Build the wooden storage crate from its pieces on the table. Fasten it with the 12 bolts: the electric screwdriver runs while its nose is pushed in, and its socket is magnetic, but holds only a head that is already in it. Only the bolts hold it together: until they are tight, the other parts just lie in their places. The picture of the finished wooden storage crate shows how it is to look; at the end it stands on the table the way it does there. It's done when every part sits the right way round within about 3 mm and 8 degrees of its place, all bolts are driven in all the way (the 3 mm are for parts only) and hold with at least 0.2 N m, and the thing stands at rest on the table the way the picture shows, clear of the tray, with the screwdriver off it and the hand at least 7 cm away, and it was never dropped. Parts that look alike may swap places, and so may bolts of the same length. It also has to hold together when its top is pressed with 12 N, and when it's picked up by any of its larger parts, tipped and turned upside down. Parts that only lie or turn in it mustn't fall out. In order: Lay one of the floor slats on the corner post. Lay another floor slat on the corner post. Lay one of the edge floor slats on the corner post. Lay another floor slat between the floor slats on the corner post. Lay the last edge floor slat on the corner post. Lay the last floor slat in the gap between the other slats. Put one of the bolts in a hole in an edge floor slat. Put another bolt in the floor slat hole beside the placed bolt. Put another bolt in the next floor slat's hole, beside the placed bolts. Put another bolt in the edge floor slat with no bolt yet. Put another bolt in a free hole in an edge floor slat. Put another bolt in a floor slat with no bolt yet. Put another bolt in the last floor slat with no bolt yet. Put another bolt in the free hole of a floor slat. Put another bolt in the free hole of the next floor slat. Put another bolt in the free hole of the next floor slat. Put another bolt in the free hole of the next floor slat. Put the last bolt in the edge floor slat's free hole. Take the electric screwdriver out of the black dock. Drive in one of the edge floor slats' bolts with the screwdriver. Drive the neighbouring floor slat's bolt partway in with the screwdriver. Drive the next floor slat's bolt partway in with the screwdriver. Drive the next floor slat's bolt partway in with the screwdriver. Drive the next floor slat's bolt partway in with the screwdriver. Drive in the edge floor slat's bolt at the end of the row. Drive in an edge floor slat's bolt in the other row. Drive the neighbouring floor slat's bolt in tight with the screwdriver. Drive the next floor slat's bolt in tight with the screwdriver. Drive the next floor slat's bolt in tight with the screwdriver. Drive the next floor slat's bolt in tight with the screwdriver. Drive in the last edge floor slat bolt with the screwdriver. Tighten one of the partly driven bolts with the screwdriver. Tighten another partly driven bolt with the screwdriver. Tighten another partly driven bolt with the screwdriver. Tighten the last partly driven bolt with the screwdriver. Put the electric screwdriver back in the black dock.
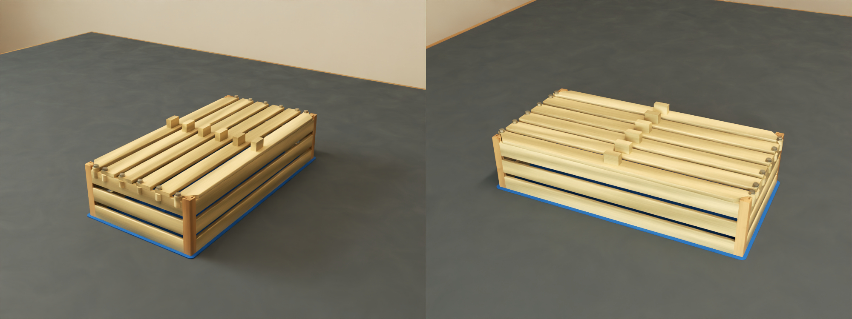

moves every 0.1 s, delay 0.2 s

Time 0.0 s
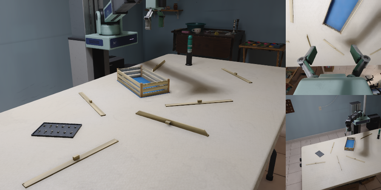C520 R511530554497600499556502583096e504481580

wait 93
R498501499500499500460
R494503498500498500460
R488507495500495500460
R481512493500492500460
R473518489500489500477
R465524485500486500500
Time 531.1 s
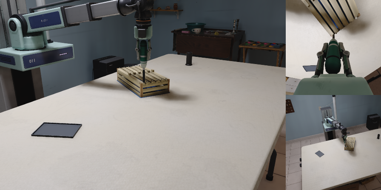C520 R496559547499600508599503485030e477508555

hold
hold
R500504499
hold
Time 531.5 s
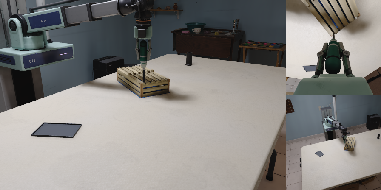C520 R496559547499600508599503485030e477508555

hold
hold
R500504500
hold
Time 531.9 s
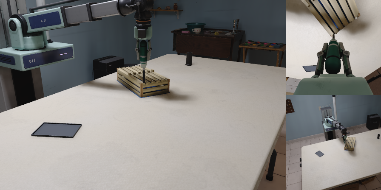C520 R496559547499600508599503485030e477508555

hold
hold
hold
R500504500
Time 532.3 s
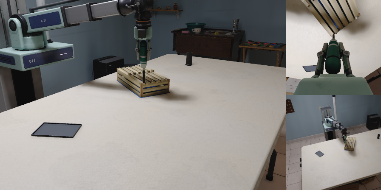C520 R496559547499600508599503485030e477508555

hold
hold
hold
R500504500
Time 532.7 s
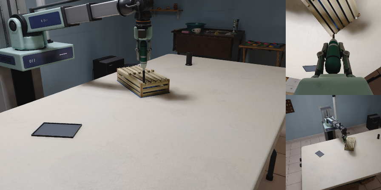C520 R496559547499600508599503485030e477508555

hold
hold
hold
hold
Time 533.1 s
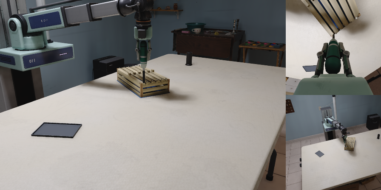C520 R496559547499600508599503485030e477508555

R500504499
hold
hold
hold
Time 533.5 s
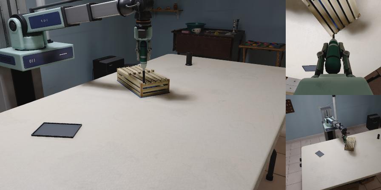C520 R496560547499600508599503485030e477508555

hold
hold
hold
hold
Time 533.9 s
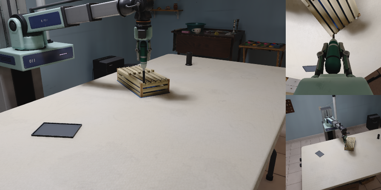C520 R496560547499600508599503485030e477508555

hold
hold
hold
hold
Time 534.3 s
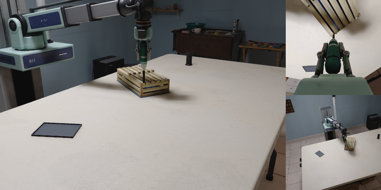C520 R496560547499600508599503485030e477508555

hold
hold
hold
R500503501498500500500
